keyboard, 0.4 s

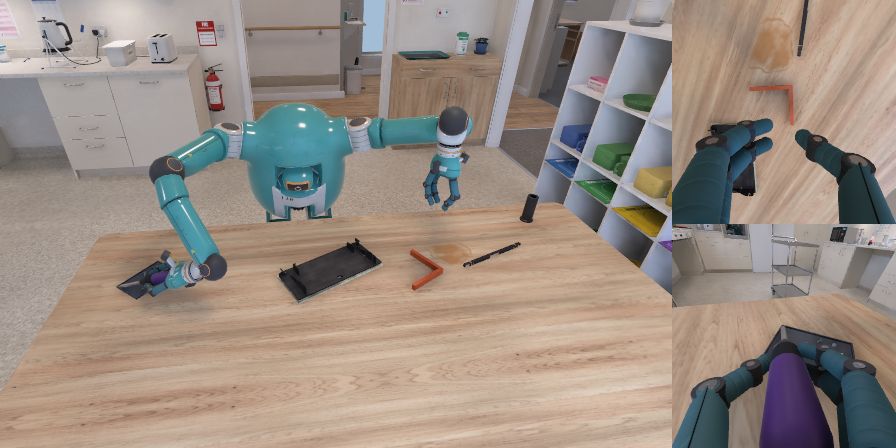R -530 771 872, -88 41 23, 20 -12 97, 24, tips 0 -20 144, 12 22 146, -12 20 146. L 293 563 969, 0 100 0, 53 0 -85, 24, tips 0 21 145, 12 -20 147, -12 -20 147. Base. Camera 1586, 0 55 84, 100 0 0

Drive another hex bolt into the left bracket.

R> a1 r1 w1 k6 e3 j1 x15
